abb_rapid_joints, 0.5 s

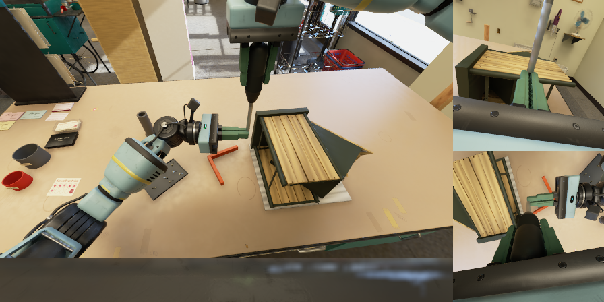R joints 133 16 -84 79 105 -104 59, 517 -58 380, 0 0 -100, -11 99 0, 36. L joints 62 18 -41 87 -64 53 -71, 516 -50 216, -2 -100 0, -100 2 0, 3. Torso joints 427. Base. Head 0 52. Camera 178 0 569, 62 0 -79, 0 -100 0
T_ROB_R: MoveAbsJ [132.7,16.2,-84.1,79.0,105.5,-103.7,59.2], vmax, fine, tool0;
T_ROB_R: g_MoveTo 35.9;
T_ROB_L: MoveAbsJ [62.2,17.9,-41.2,86.8,-64.2,53.2,-71.0], vmax, fine, tool0;
T_ROB_L: g_MoveTo 2.5;
Set_torso [427.4];
Set_base [0.0,0.0,0.0];
Set_head [-0.1,52.0];

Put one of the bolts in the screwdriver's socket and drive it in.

T_ROB_R: MoveAbsJ [132.6,16.2,-84.2,79.1,105.6,-103.7,59.3], vmax, fine, tool0;
T_ROB_R: g_MoveTo 25.9;
T_ROB_L: MoveAbsJ [62.0,18.0,-41.1,86.6,-64.0,53.5,-71.4], vmax, fine, tool0;
T_ROB_L: g_MoveTo 9.5;
Set_base [0.0,0.1,0.0];
